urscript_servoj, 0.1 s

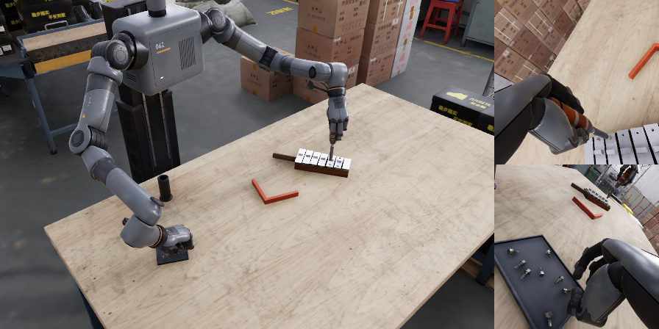R joints 18 45 -11 68 90 -84 -88, 508 -374 22, -3 11 -99, 16 98 11, 3, tips 17 32 108, 25 60 109, 6 44 75, -13 40 67. L joints 26 47 -17 94 64 -70 -23, 628 283 179, 2 4 -100, -71 70 1, 22, tips 16 -27 123, 25 -65 124, 6 -65 125, -14 -43 56. Torso joints 703. Base. Camera 1245 -891 991, -53 60 -59, 75 66 -1
servoj([0.3136, 0.7844, -0.1856, 1.1872, 1.5792, -1.4593, -1.5324]) # right
rq_move(246) # right
set_thumb([0.017, 0.032, 0.108]) # right
set_index([0.025, 0.060, 0.109]) # right
set_middle([0.006, 0.044, 0.075]) # right
set_ring([-0.013, 0.040, 0.067]) # right
servoj([0.4543, 0.8146, -0.2945, 1.6446, 1.1226, -1.2145, -0.4042]) # left
rq_move(198) # left
set_thumb([0.016, -0.027, 0.123]) # left
set_index([0.025, -0.065, 0.124]) # left
set_middle([0.006, -0.065, 0.125]) # left
set_ring([-0.014, -0.043, 0.056]) # left
set_torso([0.703])
set_base([0.000, 0.000, 0.0000])

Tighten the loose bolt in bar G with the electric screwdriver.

servoj([0.3117, 0.7850, -0.1847, 1.1894, 1.5797, -1.4589, -1.5323]) # right
rq_move(247) # right
set_thumb([0.017, 0.033, 0.108]) # right
set_middle([0.006, 0.044, 0.074]) # right
servoj([0.4475, 0.8050, -0.3009, 1.6301, 1.1219, -1.2027, -0.4141]) # left
rq_move(238) # left
set_thumb([0.020, -0.058, 0.111]) # left
set_index([0.025, -0.052, 0.119]) # left
set_middle([0.005, -0.049, 0.118]) # left
set_ring([-0.013, -0.042, 0.057]) # left
set_base([0.000, 0.000, 0.0002])
